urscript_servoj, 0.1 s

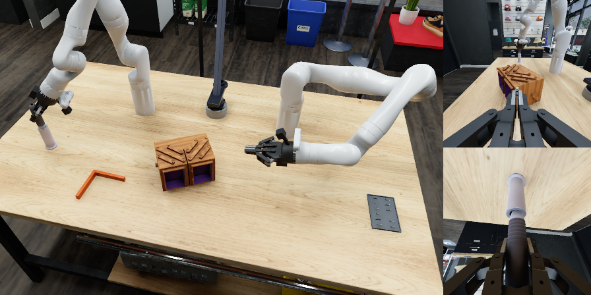R joints -8 19 15 132 81 28 50, 377 -624 172, 14 -63 -77, 98 22 0, 29. L joints -67 73 -59 116 -24 51 129, 402 219 196, 0 -99 -14, -100 0 1, 2. Camera 1250 296 1046, -69 -15 -70, -22 98 1
servoj([-0.1380, 0.3378, 0.2690, 2.3026, 1.4060, 0.4821, 0.8801]) # right
rq_move(170) # right
servoj([-1.1680, 1.2708, -1.0240, 2.0187, -0.4188, 0.8863, 2.2514]) # left
rq_move(249) # left

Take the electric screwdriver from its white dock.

servoj([-0.1564, 0.2640, 0.2418, 2.2665, 1.2393, 0.5294, 1.0796]) # right
rq_move(255) # right
rq_move(253) # left
